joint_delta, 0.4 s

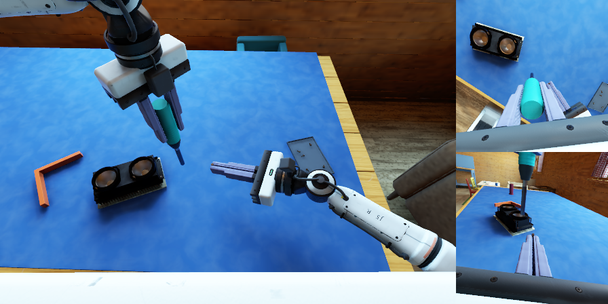R joints 17 35 -52 96 -71 24 -79, 437 30 90, 33 91 -26, 94 -35 -1, 2. L joints 103 35 -99 106 -80 84 115, 434 120 254, 0 -3 -100, 71 -71 2, 33. Torso joints 408. Base. Head 0 56. Camera 141 0 604, 56 0 -83, 0 -100 0

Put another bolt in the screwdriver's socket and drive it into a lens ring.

R499498501498502501496499 L510350491407524496775467 T501 B500500500
